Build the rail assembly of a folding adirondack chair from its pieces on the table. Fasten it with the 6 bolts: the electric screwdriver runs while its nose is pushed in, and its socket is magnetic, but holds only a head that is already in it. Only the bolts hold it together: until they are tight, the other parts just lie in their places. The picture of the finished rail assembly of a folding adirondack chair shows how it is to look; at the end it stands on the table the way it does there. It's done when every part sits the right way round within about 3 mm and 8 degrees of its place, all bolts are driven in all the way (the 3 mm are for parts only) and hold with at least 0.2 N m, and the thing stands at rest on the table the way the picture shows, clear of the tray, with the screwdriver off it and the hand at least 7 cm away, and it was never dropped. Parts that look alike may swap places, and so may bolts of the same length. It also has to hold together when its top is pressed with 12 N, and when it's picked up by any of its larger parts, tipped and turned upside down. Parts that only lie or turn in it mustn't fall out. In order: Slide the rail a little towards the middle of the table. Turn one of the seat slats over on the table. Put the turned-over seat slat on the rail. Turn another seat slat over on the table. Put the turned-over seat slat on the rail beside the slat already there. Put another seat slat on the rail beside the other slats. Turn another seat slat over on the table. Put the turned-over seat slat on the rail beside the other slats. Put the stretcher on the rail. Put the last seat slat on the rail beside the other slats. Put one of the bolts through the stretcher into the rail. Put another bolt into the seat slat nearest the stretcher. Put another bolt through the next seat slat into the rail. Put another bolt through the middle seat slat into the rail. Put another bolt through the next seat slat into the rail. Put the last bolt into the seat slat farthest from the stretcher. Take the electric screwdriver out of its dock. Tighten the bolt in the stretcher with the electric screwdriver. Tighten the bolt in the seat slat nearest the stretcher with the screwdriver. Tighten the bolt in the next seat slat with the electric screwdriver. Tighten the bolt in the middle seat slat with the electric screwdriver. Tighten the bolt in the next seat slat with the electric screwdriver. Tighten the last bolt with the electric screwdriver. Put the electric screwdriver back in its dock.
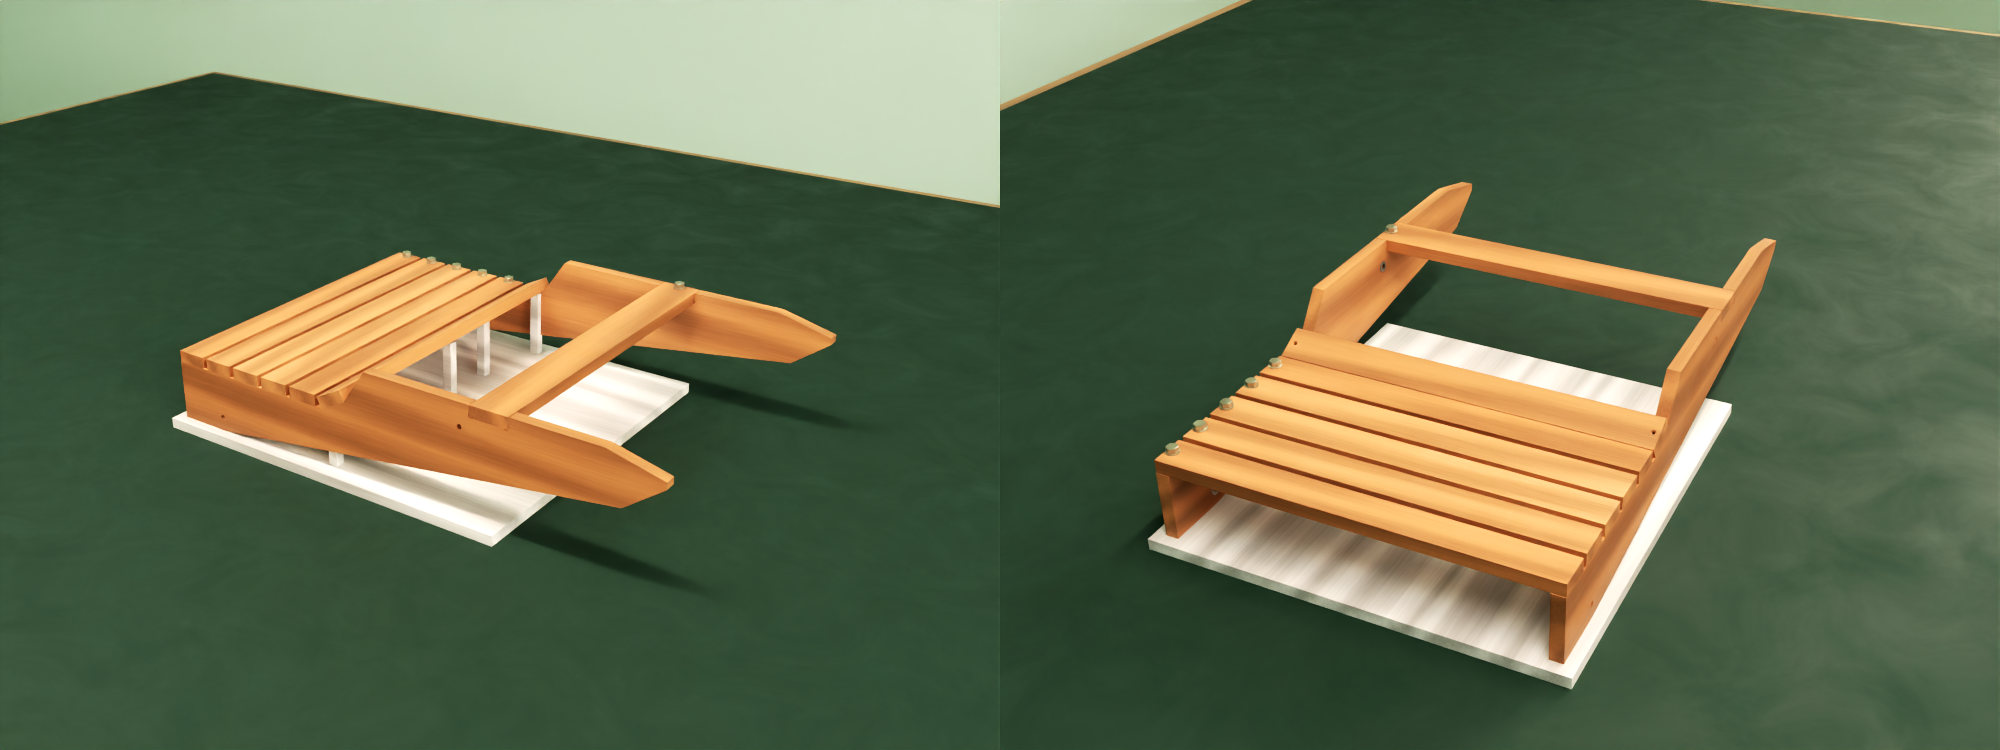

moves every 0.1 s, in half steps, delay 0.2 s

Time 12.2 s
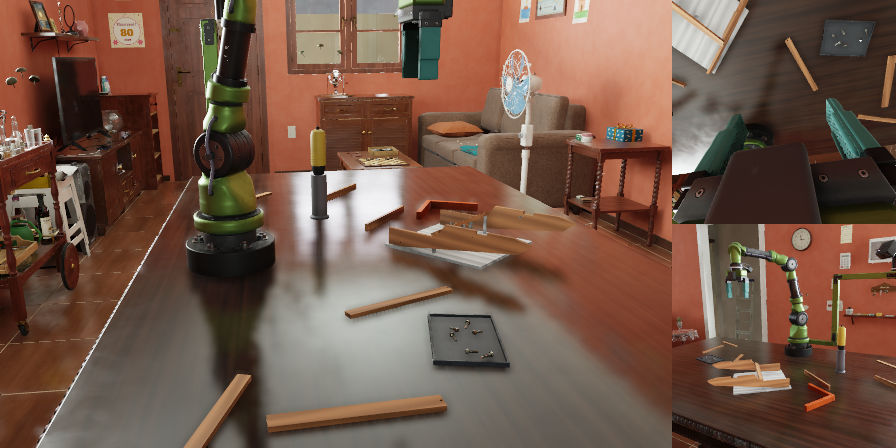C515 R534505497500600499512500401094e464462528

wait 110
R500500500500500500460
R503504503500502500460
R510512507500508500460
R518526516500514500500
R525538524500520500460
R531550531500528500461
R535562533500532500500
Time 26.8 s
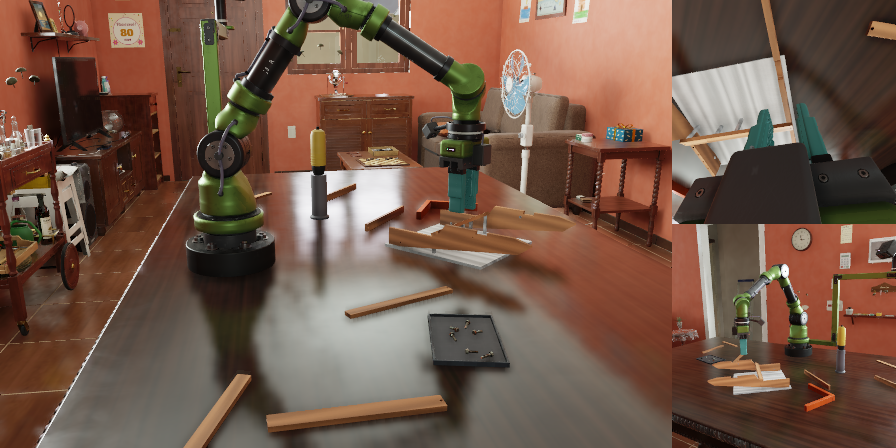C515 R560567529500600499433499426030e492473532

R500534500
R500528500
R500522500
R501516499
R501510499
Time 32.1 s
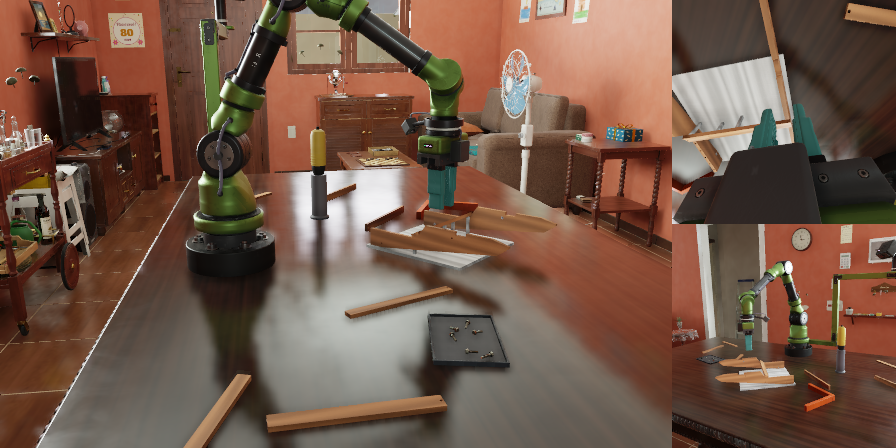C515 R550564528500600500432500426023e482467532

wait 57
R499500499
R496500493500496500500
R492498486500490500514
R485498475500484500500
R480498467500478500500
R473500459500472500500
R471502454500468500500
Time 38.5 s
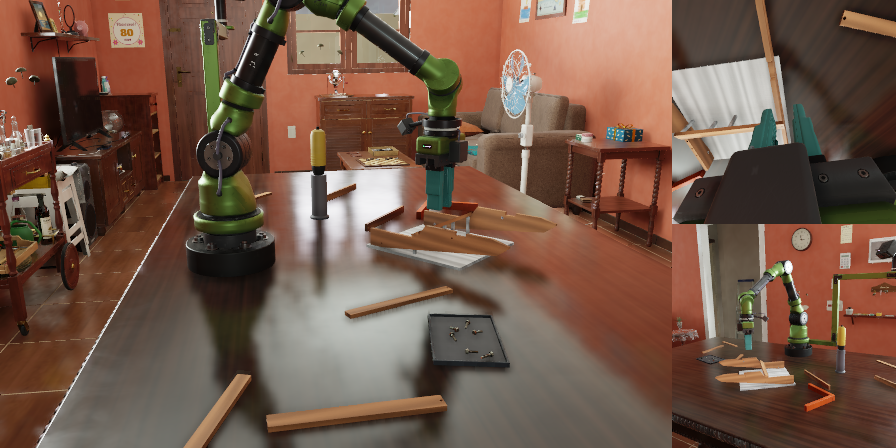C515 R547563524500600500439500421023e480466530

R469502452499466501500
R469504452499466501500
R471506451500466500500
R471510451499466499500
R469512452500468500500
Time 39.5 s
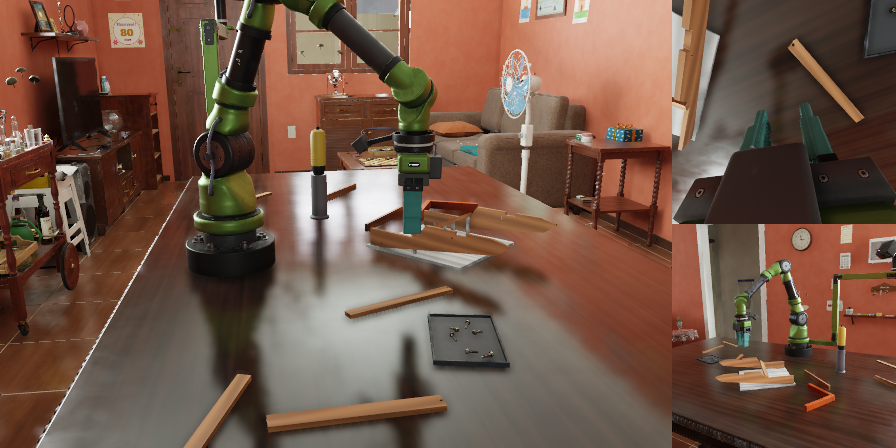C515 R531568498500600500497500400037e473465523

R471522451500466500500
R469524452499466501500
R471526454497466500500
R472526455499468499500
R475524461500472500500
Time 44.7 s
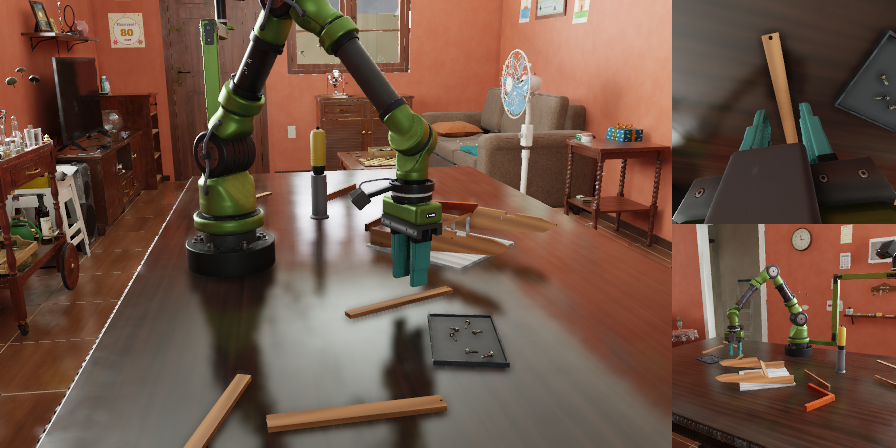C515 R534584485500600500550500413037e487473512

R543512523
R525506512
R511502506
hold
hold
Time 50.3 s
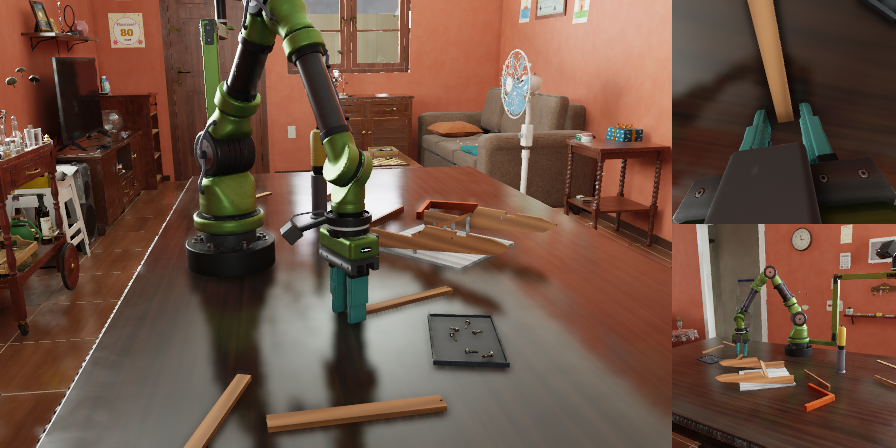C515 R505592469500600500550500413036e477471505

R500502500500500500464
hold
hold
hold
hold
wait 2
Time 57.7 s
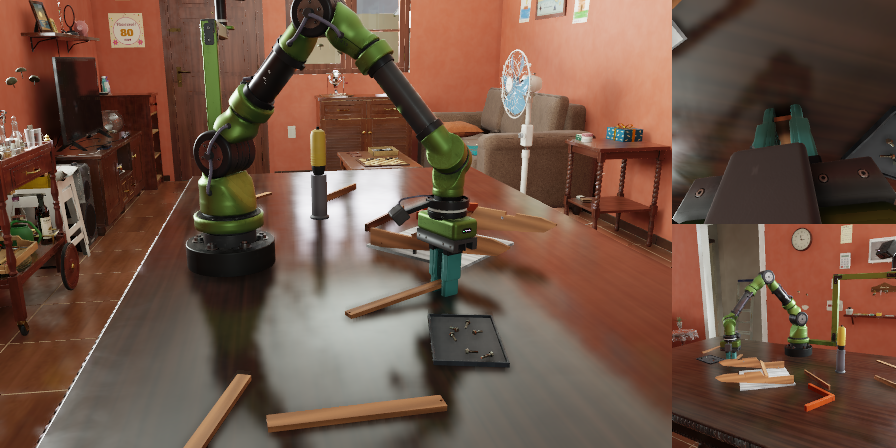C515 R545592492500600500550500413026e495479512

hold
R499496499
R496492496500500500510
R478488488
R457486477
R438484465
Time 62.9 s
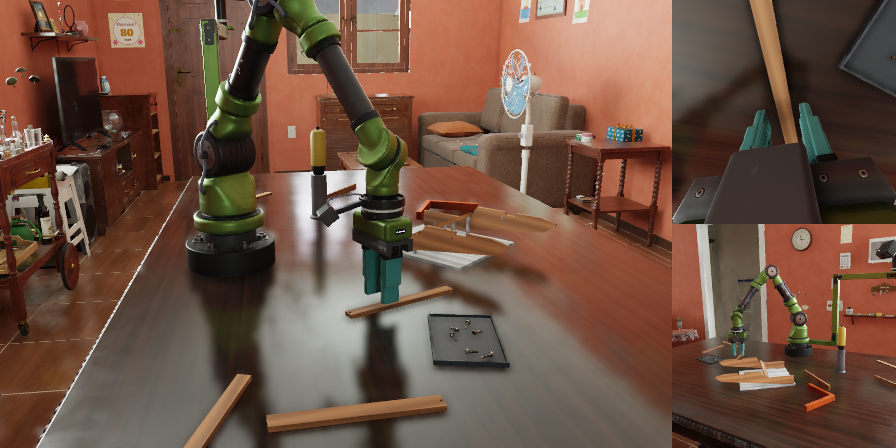C515 R519588476500600500550500413036e479471507

R503518500
R500512500
R500506500
hold
R500502500500500500464
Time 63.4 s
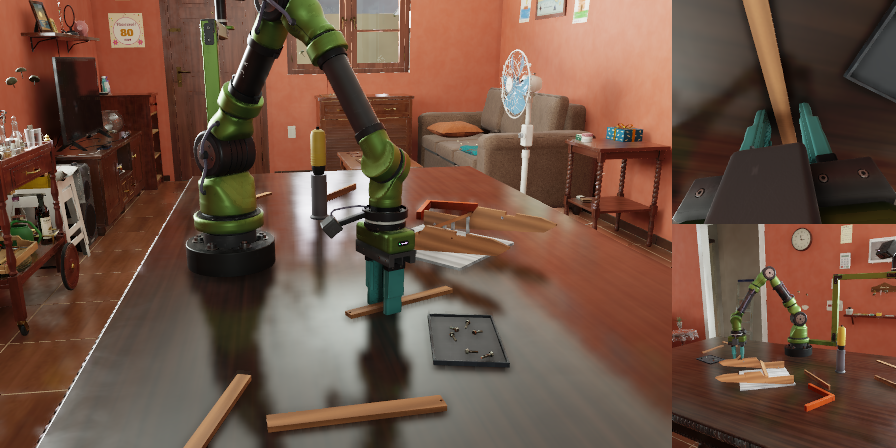C515 R519592476500600500549500413036e482473506

hold
hold
hold
hold
hold
hold
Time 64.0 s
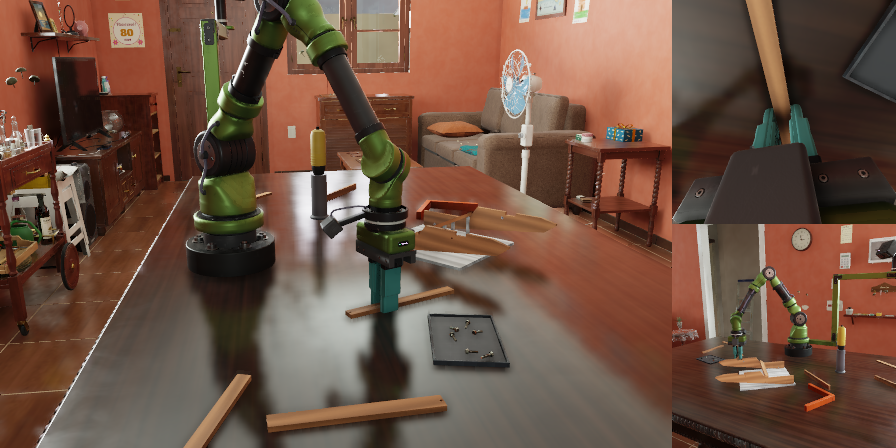C515 R519592476500600500549500413017e482473506

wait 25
R499496501
R499486501
R501470501
R504456502500502500500
R510448505499508499500
R514448509499516499500
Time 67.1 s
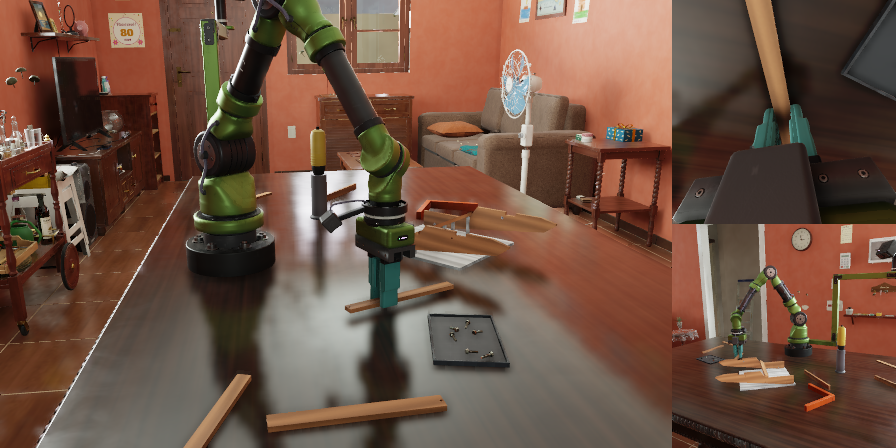C515 R519587476500600500549500413017e479471508

R521452516499524499500
R527458524497530497500
R530464527497534497500
R530470527497534494500
R529476528497534494500
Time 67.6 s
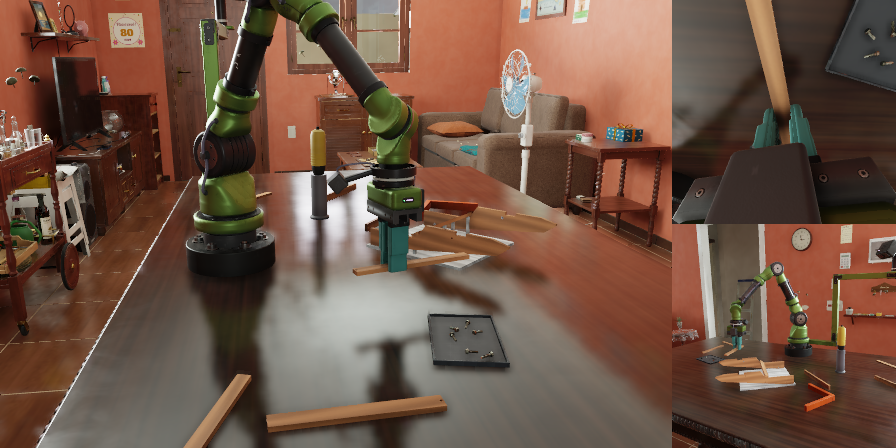C515 R525574481502600497530497405017e475467517

R530478530497536494500
R530478530499536496500
R528478531500536494500
R528480531499536493500
R530482532499536493500
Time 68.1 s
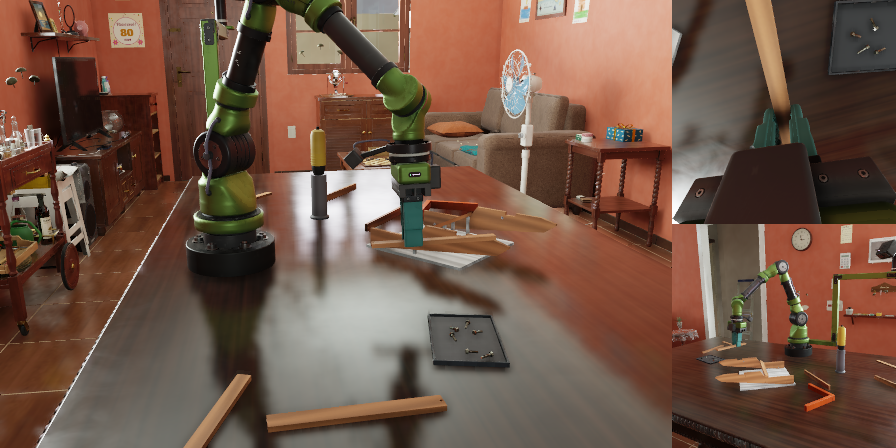C515 R533568489505600494497494400017e474465522

R528484534499534493500
R527484535500534492500
R526484534500536492500
R524484535502536493500
R523488536502536493500
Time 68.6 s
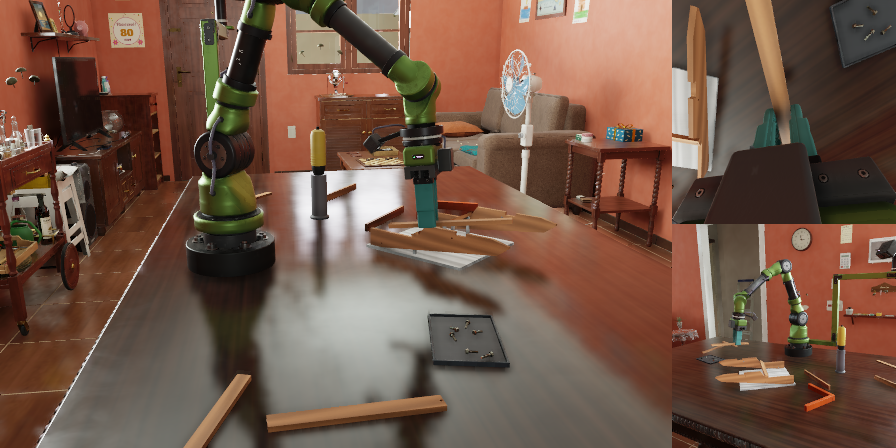C515 R540563498510599491464495407017e473464527

R521490538500536492500
R520490539500536492500
R520490539500536492500
R521492540503534492500
R521494540503534492500
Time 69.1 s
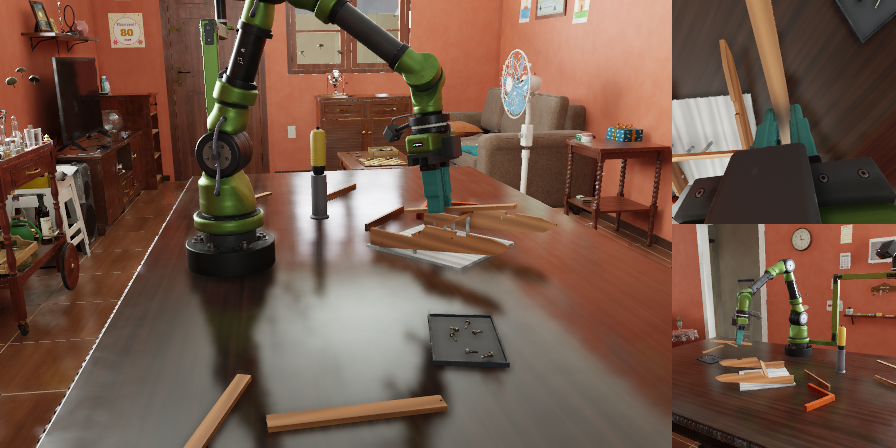C515 R546560508513598487434499425017e473464531

R518496540502536490500
R515496543502536490500
R515494543502536490500
R514496542502534490500
R514496542503534489500
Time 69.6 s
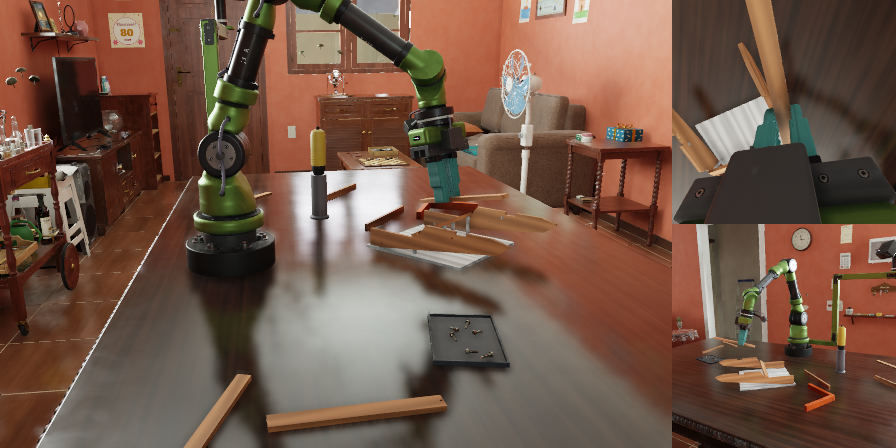C515 R551558519517597484414507450017e474464535

R512496543505534490500
R511498544505534490500
R511500547503536489500
R511500547505536487500
R509502546505534487500
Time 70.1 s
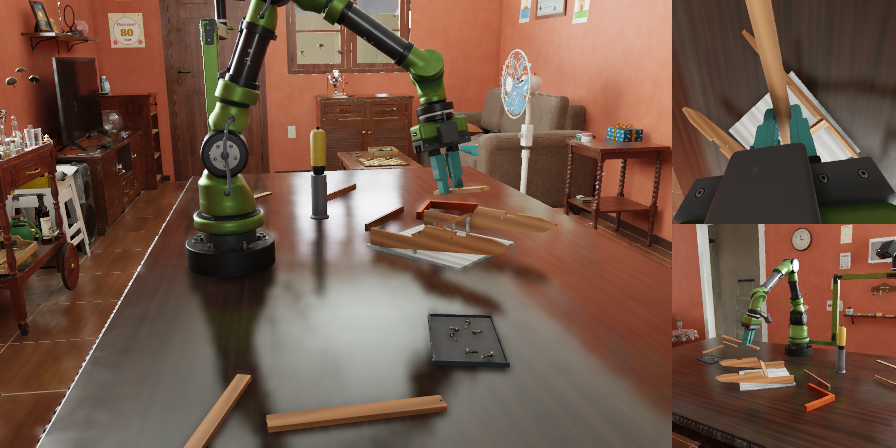C515 R555557531520596480403517481017e475465539

R509504546505534487500
R509504546505534487500
R507504546506534489500
R504506545506534489500
R502508547505534487500
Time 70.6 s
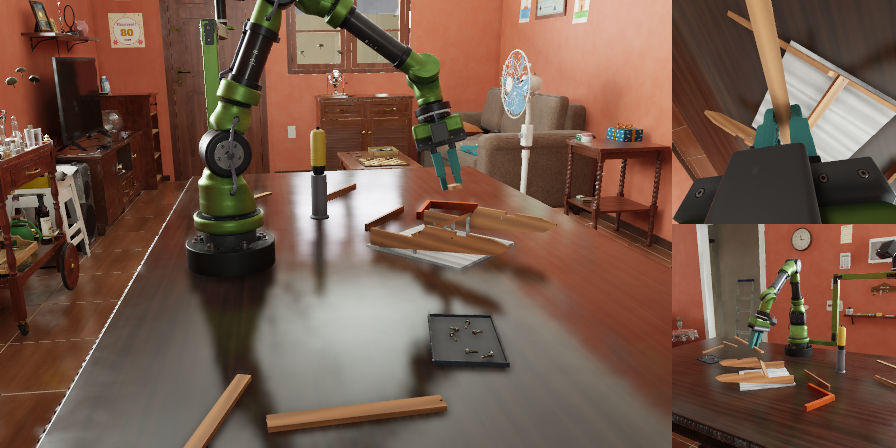C515 R558558544525594477405528513017e477466545

R501508545506534486500
R501512545506532486500
R501518545506532486500
R498524542506532489500
R497528541506530489500e513512523
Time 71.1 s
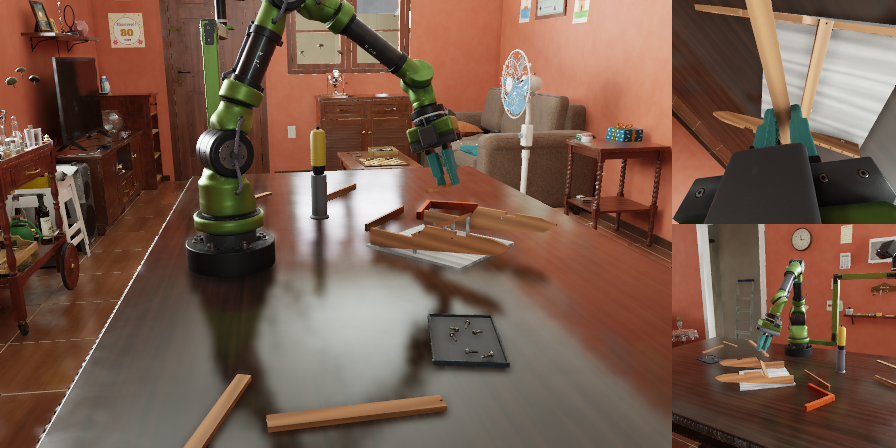C515 R558561556528592474418537543017e478468552

R497534532505522490500
R499540523505516493500
R497544511
R498540504500504497500
R499532501
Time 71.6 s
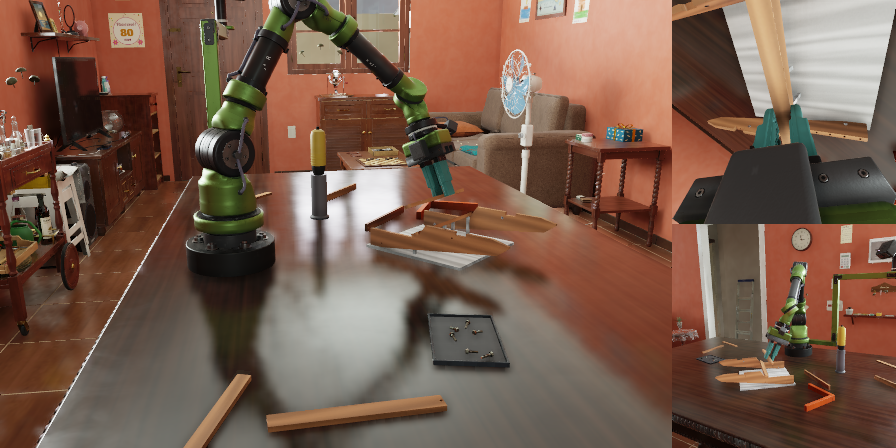C515 R558570565530591472433541561017e483472558

R499520499
R500510500
hold
hold
hold
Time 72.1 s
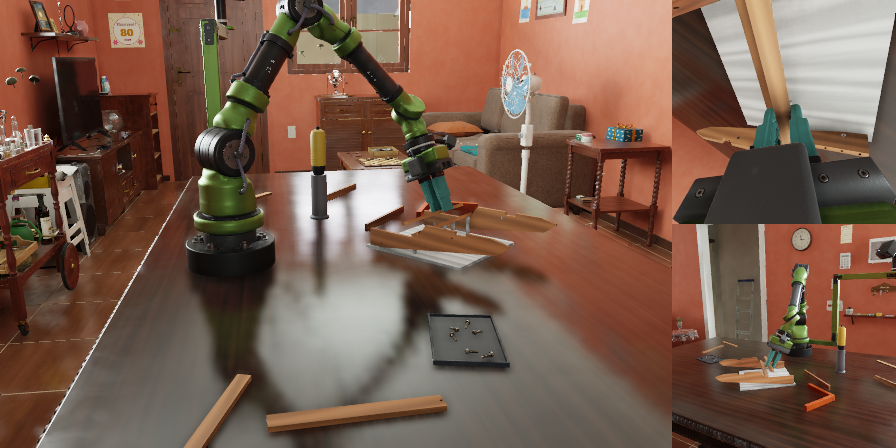C515 R557576565531591471434542562017e484474560

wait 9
R500504500e498502510
R500510500
R501514499501500501500e502508514
R500516497
R500514500
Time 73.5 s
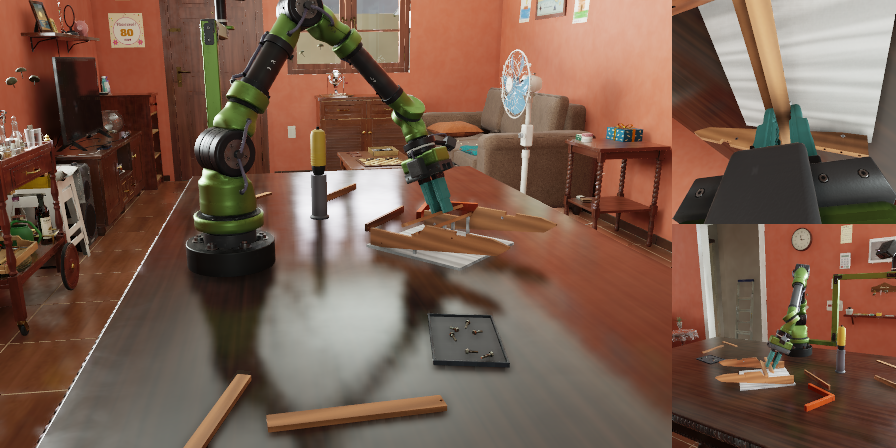C515 R557578565530591471433542562017e484475562

R500512497e501506513
R500508500
R499504501
hold
hold
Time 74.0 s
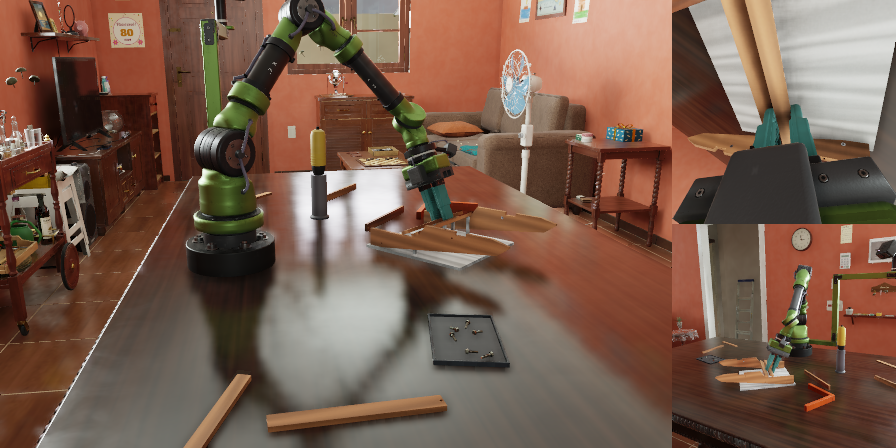C515 R557581565530591472433541562017e485476565

hold
R500500500499500501500
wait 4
R500502500500500500515
R500502500500500500506
hold
hold
hold
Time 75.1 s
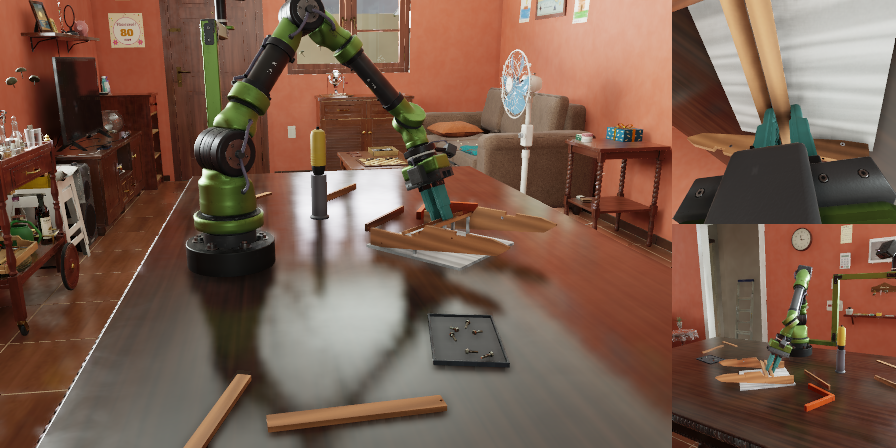C515 R557581565530591472433541562017e485476565

hold
R500496500e494500505
R500492500
R500482500e487494504
R501468499
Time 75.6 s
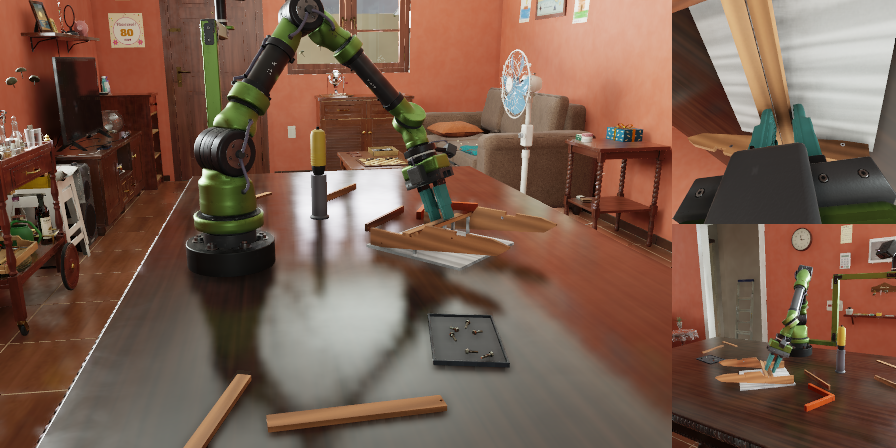C515 R557580565530591471433541562023e484476566

R503464500
R500468500
R500478500
hold
hold
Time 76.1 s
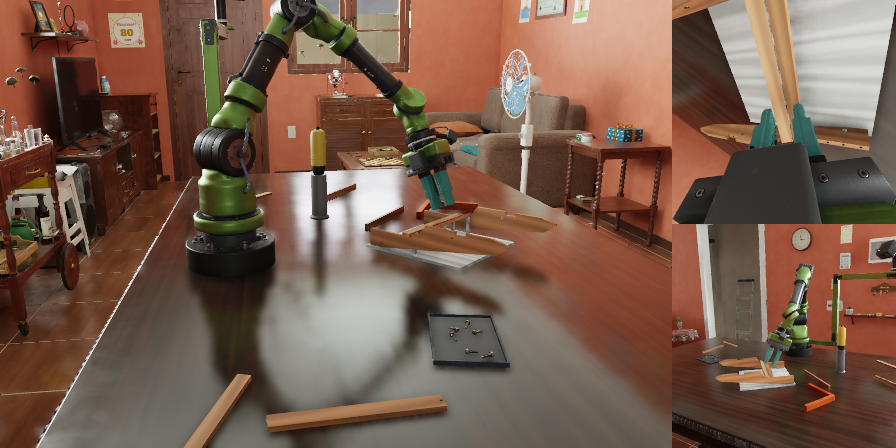C515 R557572565530591471433541562023e480473564

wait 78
R500498503500498500521
R497496514501498501500
R495492529503498506500
R491488552507494510500
R484488572509492513500
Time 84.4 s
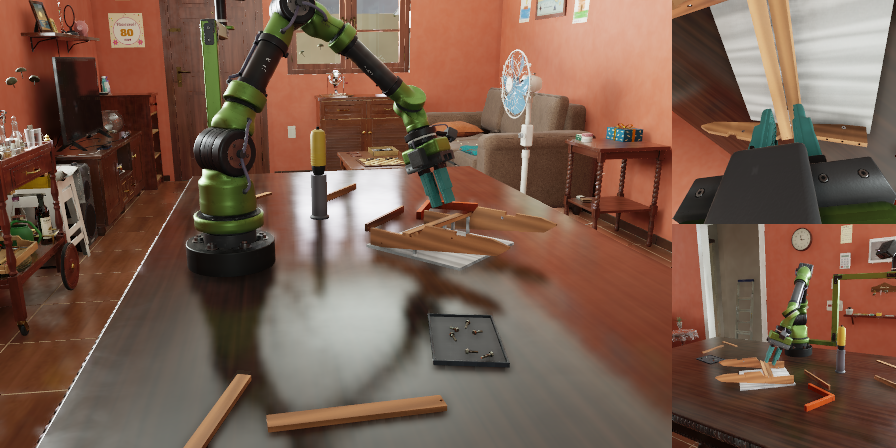C515 R557571567529592472432540562023e480473564

R475490585512490516500
R468494595512490519500
R462500598513490520500
R458508599515488519500
R456516594516488518500
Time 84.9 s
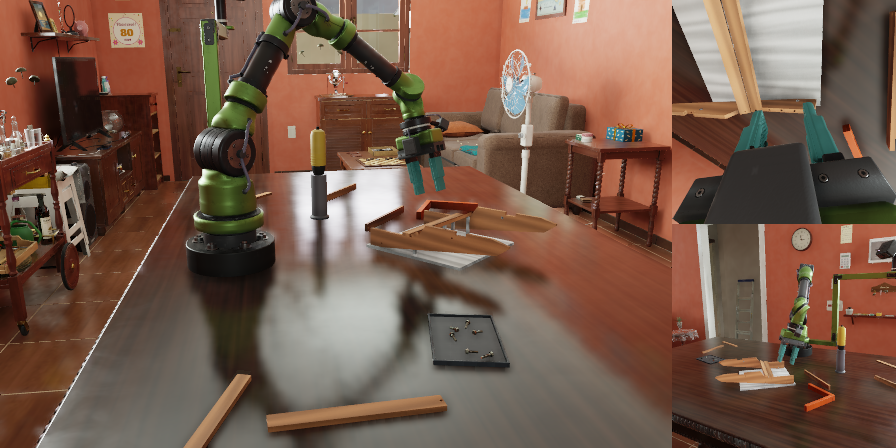C515 R551569588517597483423524559044e482475567

R454522589515490516500
R456524576512492513500
R461522561511492512500
R473516541507494507500
R483510523504496504500
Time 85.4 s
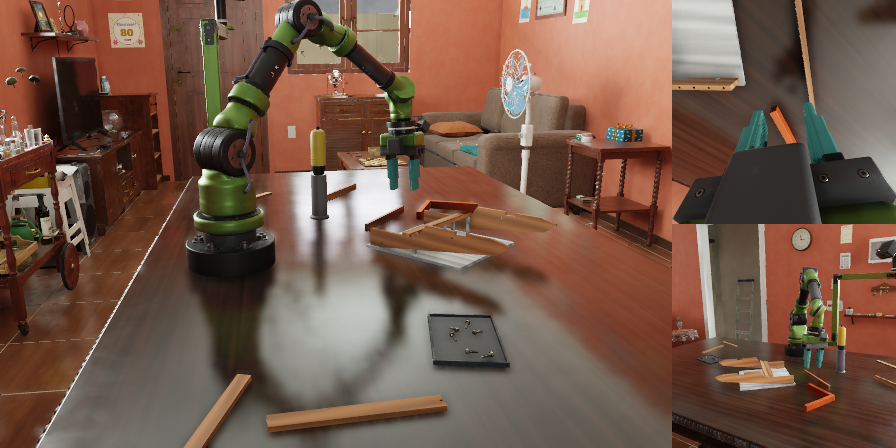C515 R539574612503600496415505553044e484479572

hold
hold
hold
R500500500
hold
hold
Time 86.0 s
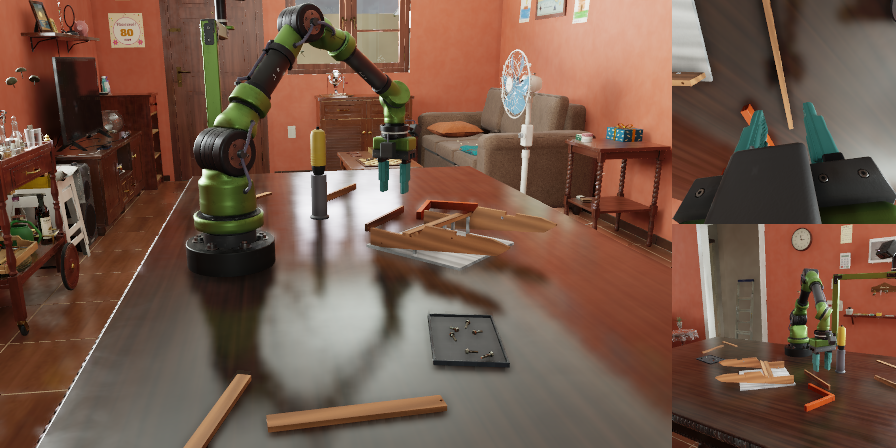C515 R536576616500600499414501551044e484480573

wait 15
R500500500500500500505
R496510498
R489522500
R480534499
R475544496501502499497
R478544496
R487534498501500501500
R493522501
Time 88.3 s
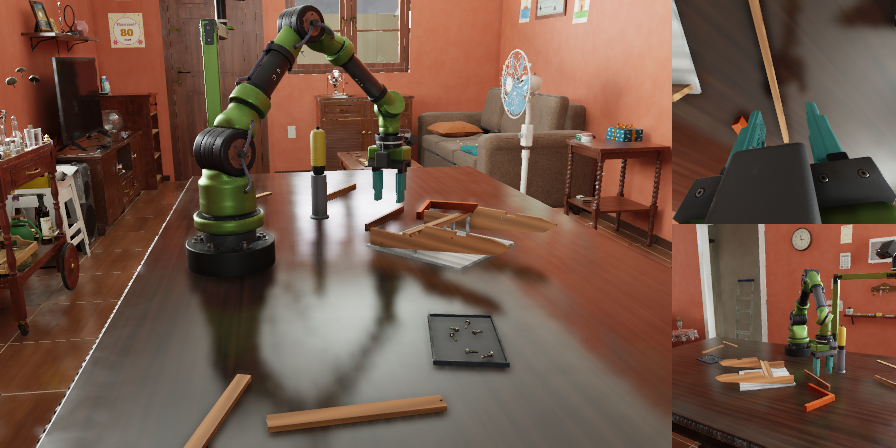C515 R531584615501600500414501552049e484481574

R494514503
R491508505
R490502507
R488500508
R487500509
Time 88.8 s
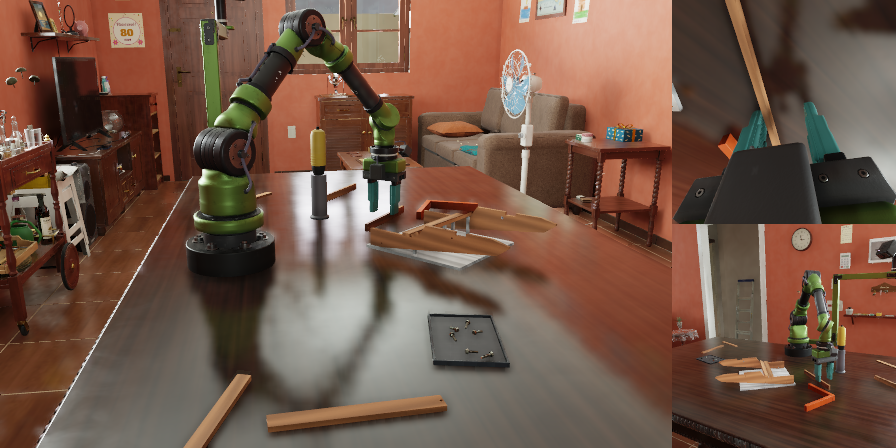C515 R529589616500600500414500551046e484482576

R490496507
R493488504
R506486500
R520486498
R527488497
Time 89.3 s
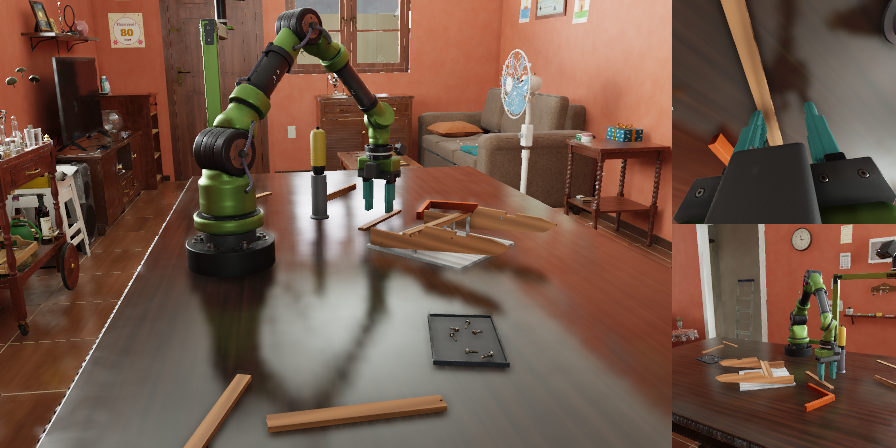C515 R526587618500600500414500551046e483481576

R527492497
R519496497
hold
hold
hold
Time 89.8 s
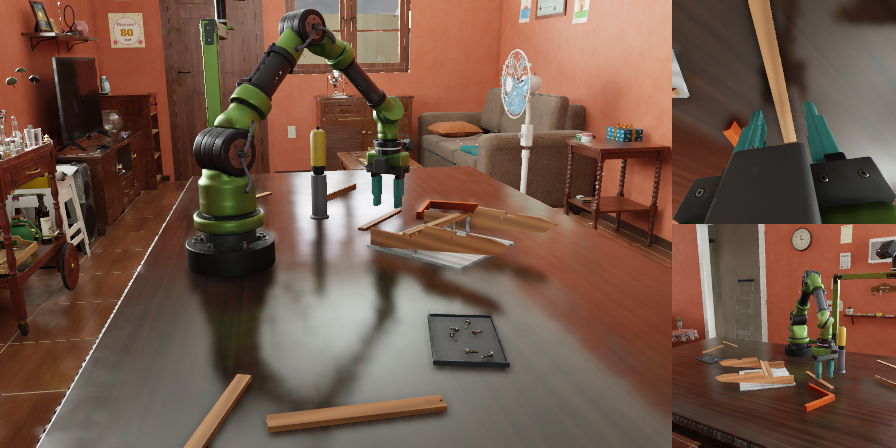C515 R532585617500600500414500551046e485482575

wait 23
R497500494500500500490
R491500484
R481502471
R471504451
R462506435
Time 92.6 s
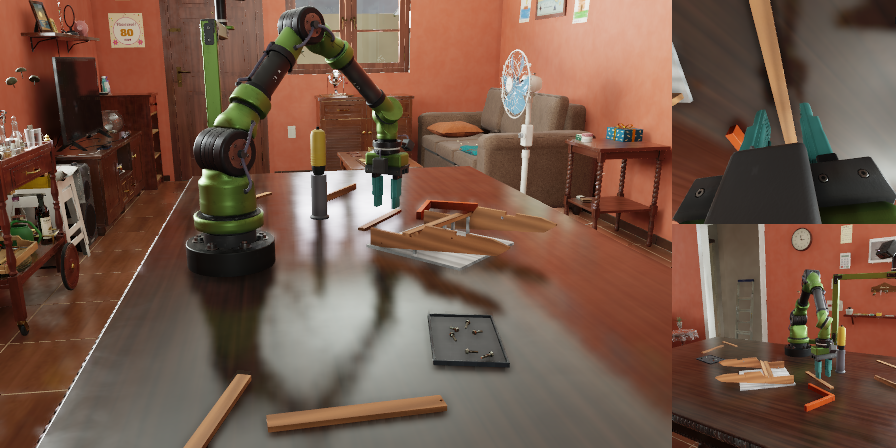C515 R530585614500600500414500551036e483480573

R458506427499500499500
R458506427
R459506432
R464506443
R475504458
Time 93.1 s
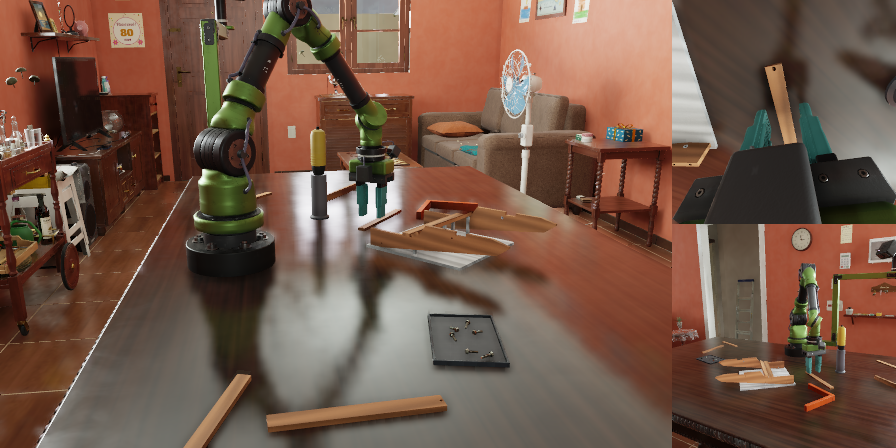C515 R519587595501600500414501551036e477471564

R484502474499498501500
hold
hold
R500500500
hold
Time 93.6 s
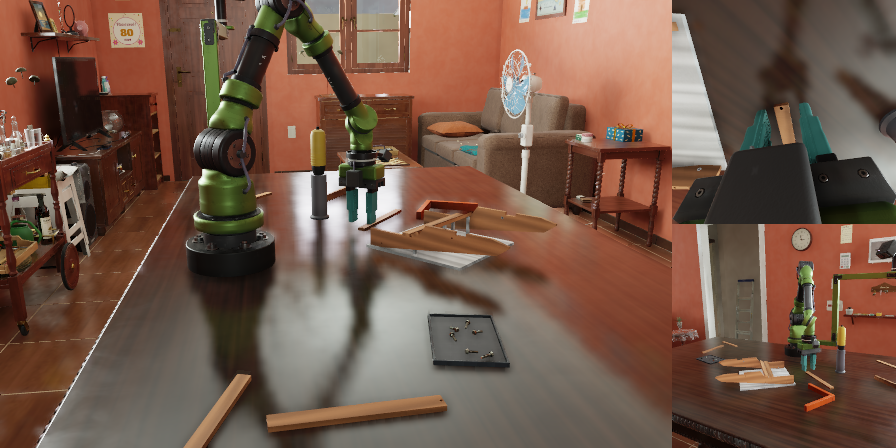C515 R515587589500600499414501551036e475469561

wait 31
R504500504
R512500516
R520500533
R530500554e525520524
R541498568
R546498574500502500500
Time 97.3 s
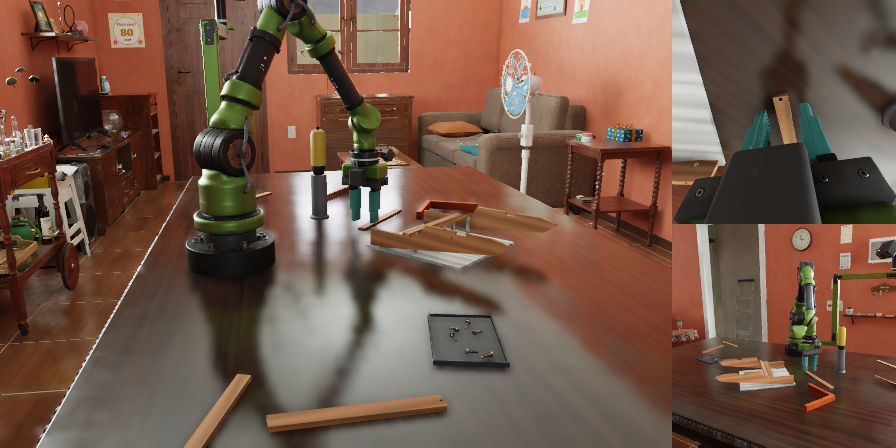C515 R518587594500600499414501551036e478472564

R546498577
R544498577
R544498577
R545500575
R540504567
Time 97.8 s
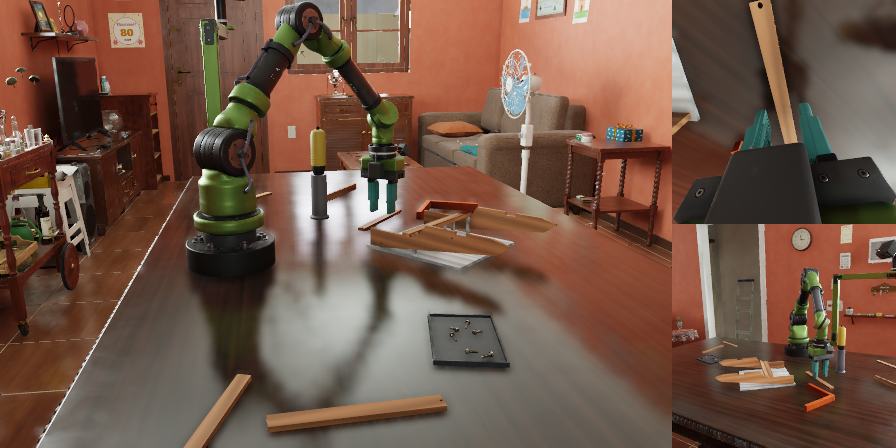C515 R530587615500600499414501551036e485483576

R530512554
R521518535
R512522516
R506520503
R503512500
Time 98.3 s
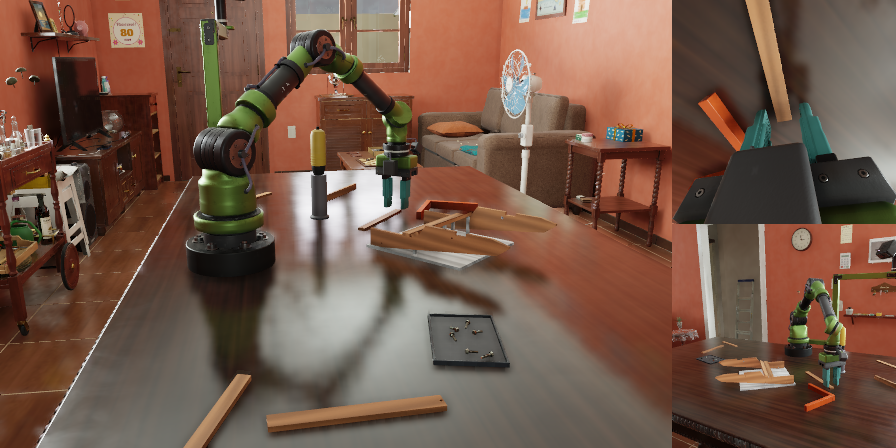C515 R539590629500600499414501551036e490494583

R501506499
hold
R500504500
hold
R500504500500500500464
